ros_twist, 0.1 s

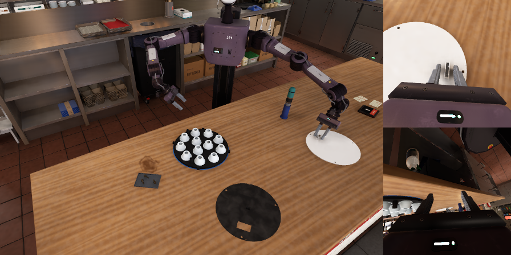R 502 -185 71, -9 71 -70, -99 0 14, 70. L 548 637 24, 47 -32 -82, -56 -83 1, 30. Base. Camera 1713 191 928, -74 -19 -64, -25 97 0

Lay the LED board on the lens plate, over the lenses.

right_twist: {linear: {x: 0.000, y: 0.000, z: 0.000}, angular: {x: 0.00, y: 0.00, z: 0.00}}
right_gripper: {position: 0.070}
left_twist: {linear: {x: 0.000, y: 0.000, z: 0.000}, angular: {x: 0.00, y: 0.00, z: 0.00}}
left_gripper: {position: 0.000}
cmd_vel: {linear: {x: 0.000, y: 0.000}, angular: {z: 0.00}}
